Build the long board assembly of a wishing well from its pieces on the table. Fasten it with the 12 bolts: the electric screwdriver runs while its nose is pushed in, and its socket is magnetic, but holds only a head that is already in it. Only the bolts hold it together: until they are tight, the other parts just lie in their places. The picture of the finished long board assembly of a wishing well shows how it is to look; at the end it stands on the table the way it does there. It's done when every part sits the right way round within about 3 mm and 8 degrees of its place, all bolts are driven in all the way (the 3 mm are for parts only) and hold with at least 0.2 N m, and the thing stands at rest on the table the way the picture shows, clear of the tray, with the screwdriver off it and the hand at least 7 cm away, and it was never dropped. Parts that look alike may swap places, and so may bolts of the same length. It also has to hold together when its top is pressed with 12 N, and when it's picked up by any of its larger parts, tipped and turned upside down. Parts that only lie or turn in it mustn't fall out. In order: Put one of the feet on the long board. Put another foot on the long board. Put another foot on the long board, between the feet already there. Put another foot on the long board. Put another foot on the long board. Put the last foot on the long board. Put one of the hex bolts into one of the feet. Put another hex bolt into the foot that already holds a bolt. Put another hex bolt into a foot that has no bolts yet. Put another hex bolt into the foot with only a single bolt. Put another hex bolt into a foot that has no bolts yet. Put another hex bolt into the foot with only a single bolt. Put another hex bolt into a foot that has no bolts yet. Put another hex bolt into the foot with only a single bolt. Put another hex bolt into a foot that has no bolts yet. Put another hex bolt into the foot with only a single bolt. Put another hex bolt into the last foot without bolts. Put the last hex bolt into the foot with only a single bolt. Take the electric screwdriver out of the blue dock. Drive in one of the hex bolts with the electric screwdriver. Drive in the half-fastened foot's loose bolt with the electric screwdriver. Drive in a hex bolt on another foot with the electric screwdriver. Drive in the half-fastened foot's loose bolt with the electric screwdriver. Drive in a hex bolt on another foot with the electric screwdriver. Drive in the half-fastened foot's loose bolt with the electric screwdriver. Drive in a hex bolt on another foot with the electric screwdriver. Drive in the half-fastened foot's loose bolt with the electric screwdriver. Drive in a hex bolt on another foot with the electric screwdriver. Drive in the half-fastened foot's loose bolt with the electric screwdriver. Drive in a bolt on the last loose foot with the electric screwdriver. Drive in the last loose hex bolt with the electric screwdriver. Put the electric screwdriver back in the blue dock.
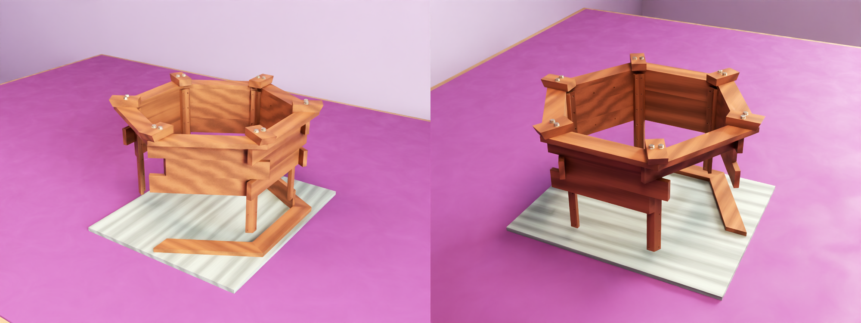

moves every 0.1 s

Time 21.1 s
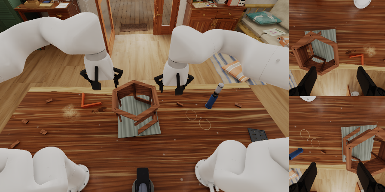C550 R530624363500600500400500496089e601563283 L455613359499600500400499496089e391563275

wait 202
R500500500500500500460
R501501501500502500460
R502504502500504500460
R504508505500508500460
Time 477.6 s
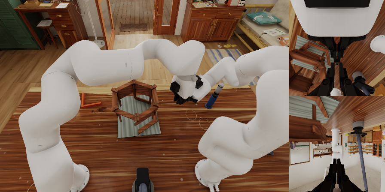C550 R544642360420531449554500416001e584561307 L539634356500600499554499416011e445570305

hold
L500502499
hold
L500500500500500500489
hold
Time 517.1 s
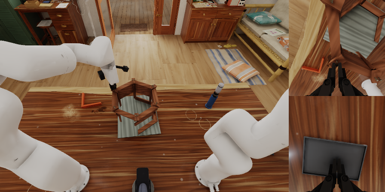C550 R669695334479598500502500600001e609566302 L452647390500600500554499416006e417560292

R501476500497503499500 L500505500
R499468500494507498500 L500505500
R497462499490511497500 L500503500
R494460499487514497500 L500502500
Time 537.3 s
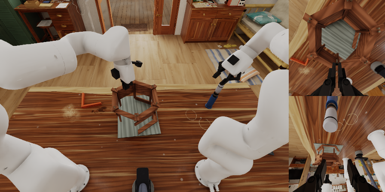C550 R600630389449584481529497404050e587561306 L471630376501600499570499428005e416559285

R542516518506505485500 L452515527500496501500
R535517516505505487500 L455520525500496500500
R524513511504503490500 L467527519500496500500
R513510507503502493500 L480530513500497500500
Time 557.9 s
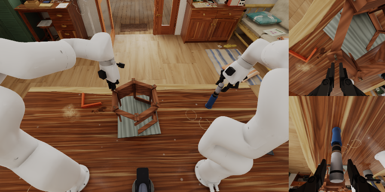C550 R611652394466594492522499402050e588562307 L452644387500599489583494444011e418560295

R495512499 L506496506487485500500
R498506500500500500460 L507497506487485500500
R499503499500500500460 L507497506486485501500
R500500500500500500460 L507498506486485501500
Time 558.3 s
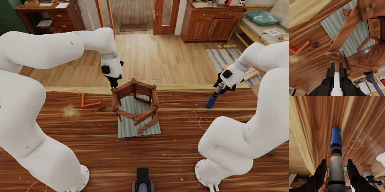C550 R610655394466594492522499402049e588562308 L455642390504596472593486465011e423564307

R500500500500500500460 L506499507486485500500
R500500500500500500460 L506499508487485500500
R500500500 L507500507486485500500
L508499507486485500500
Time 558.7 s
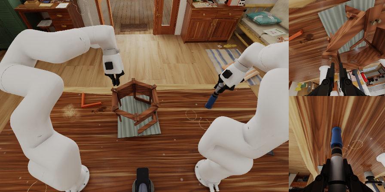C550 R610655394466594492522500402030e588562307 L458641392511589456598482488011e426570319

L506500507486484501500
L508499507487484501500
L509499507487485500500
L507501507486485500500
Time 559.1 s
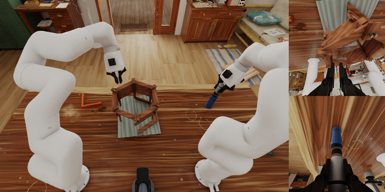C550 R610655394466594492522500402029e588562307 L461641395522580444598483514011e427578330

L507502506486485500500
L507501507487485500500
L508502507487485500500
L507504507486484500500
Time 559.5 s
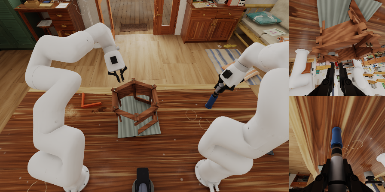C550 R610655394466594492522500402029e588562307 L464641398534569436592488536011e426586338

L507504506486484500500
L505506506487485500500
L505509504488487500500e498510508
L503514502491490500500
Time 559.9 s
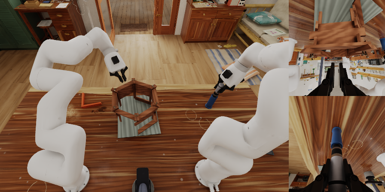C550 R610655394466594492522500402029e588562307 L466643401547557433583497556011e424591343

L501518501
L500517500
L500514499
L500508499
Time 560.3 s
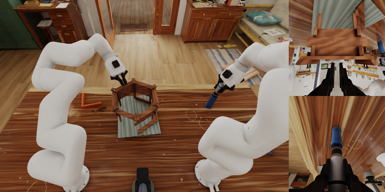C550 R610655394466594492522500402029e588562307 L466650401550554433580500560011e424593344

L500504500
L500504500
L500504500
L500505500
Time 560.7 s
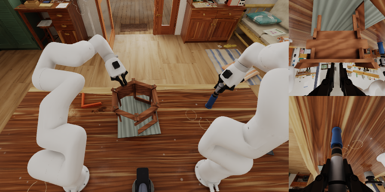C550 R610655394466594492522500402029e588562307 L466651401550555433580499560011e424593344

L500506500
hold
L500507499
hold
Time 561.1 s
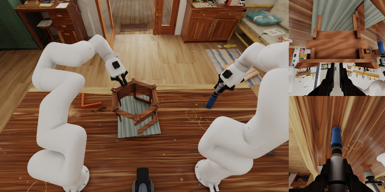C550 R610655394466594492522500402029e588562307 L466651401550555433580499560011e424593344

hold
hold
hold
hold
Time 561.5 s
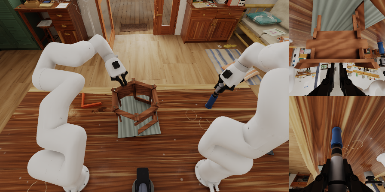C550 R610655394466594492522500402029e588562308 L466651401550555433580499560011e424593344

hold
hold
hold
hold
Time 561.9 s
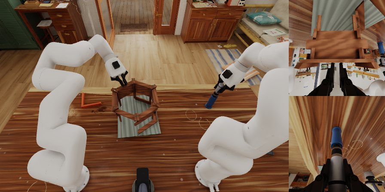C550 R610655394466594492522500402029e588562308 L466651401550555433580499560011e424593344

hold
hold
hold
hold
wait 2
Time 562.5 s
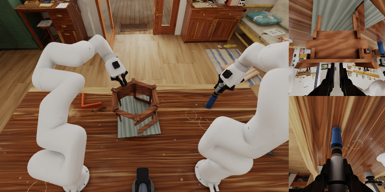C550 R610655394466594492522500402029e588562308 L466651401550555433580499560011e424593344

hold
hold
hold
hold
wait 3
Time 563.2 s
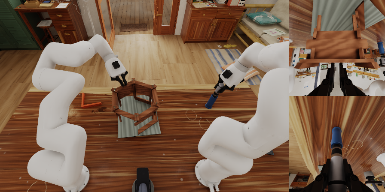C550 R610655394466594492522500402029e588562308 L466651401550555433580499560011e424593344

hold
hold
hold
hold
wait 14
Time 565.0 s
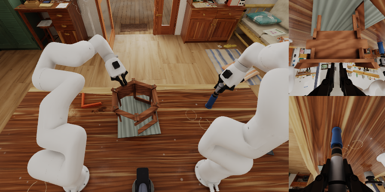C550 R610655394466594492522500402029e588562308 L466651401550555433580499560011e424593344

hold
hold
hold
hold
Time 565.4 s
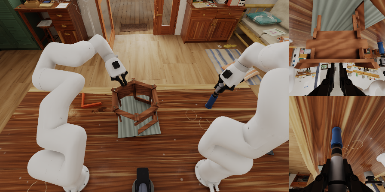C550 R610655394466594492522500402029e588562308 L466651401550555433580499560011e424593344

hold
hold
hold
hold
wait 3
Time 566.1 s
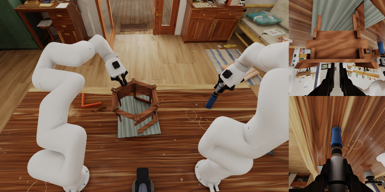C550 R610655394466594492522500402029e588562308 L466651401550555433580499560011e424593344

hold
hold
hold
hold
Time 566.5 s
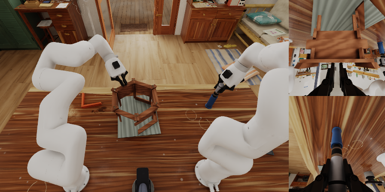C550 R610655394466594492522500402029e588562307 L466651401550555433580499560011e424593344

hold
hold
hold
hold
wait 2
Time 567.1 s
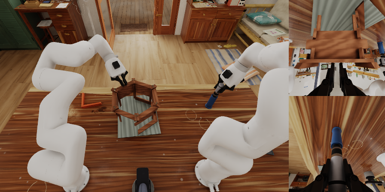C550 R610655394466594492522500402029e588562308 L466651401550555433580499560011e424593344

hold
hold
hold
hold
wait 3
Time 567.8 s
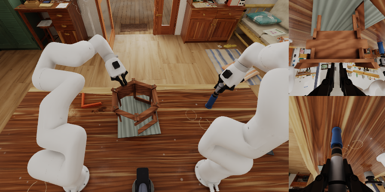C550 R610655394466594492522500402029e588562308 L466651401550555433580499560011e424593344

hold
hold
hold
hold
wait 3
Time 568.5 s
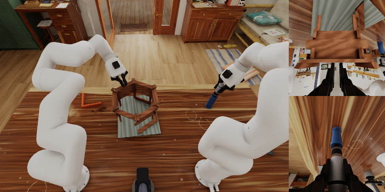C550 R610655394466594492522500402029e588562308 L466651401550555433580499560011e424593344

hold
hold
hold
hold
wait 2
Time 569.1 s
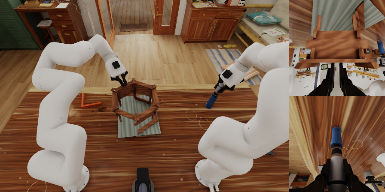C550 R610655394466594492522500402029e588562308 L466651401550555433580499560011e424593344

hold
hold
hold
hold
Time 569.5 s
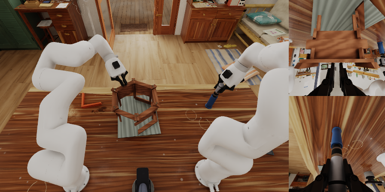C550 R610655394466594492522500402029e588562308 L466651401550555433580499560011e424593344

hold
hold
hold
hold
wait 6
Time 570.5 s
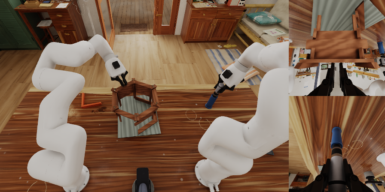C550 R610655394466594492522500402029e588562308 L466651401550555433580499560011e424593344

hold
hold
hold
hold
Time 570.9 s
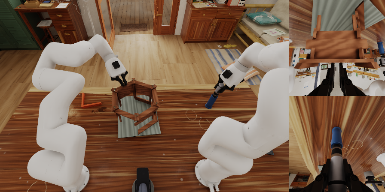C550 R610655394466594492522500402029e588562308 L466651401550555433580499560011e424593344

hold
hold
hold
hold
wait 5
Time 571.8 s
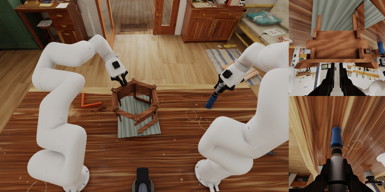C550 R610655394466594492522500402029e588562308 L466651401550555433580499560011e424593344

hold
hold
hold
hold
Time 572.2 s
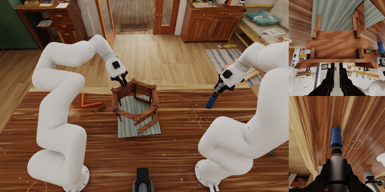C550 R610655394466594492522500402029e588562308 L466651401550555433580499560011e424593344

hold
hold
hold
hold
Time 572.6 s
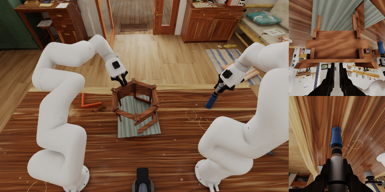C550 R610655394466594492522500402029e588562308 L467651401550555433580499560011e424593344

hold
hold
hold
hold
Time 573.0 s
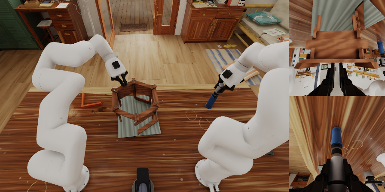C550 R610655394466594492522500402029e588562308 L467651401550555433580499560011e424593344

hold
hold
hold
hold
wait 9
